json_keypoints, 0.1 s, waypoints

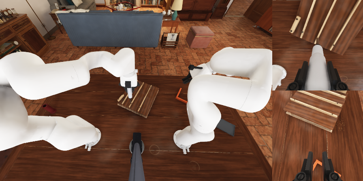R 415 -354 250, 0 64 -77, 100 0 0, 17. L 313 57 263, -1 0 -100, 0 -100 0, 34. Camera -87 2 799, 59 2 -81, 3 -100 0
{"right": {"points": [415.1, -431.2, 342.1, 396.7, -354.1, 250.1, 433.3, -354.0, 250.2]}, "left": {"points": [313.9, 57.1, 382.7, 313.2, 30.0, 262.7, 313.3, 83.8, 262.6]}}

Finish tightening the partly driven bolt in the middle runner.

{"right": {"points": [415.4, -430.3, 342.2, 396.8, -353.4, 250.2, 433.4, -353.4, 250.0]}, "left": {"points": [313.7, 58.6, 379.4, 313.1, 48.0, 259.4, 313.0, 68.0, 259.4]}}
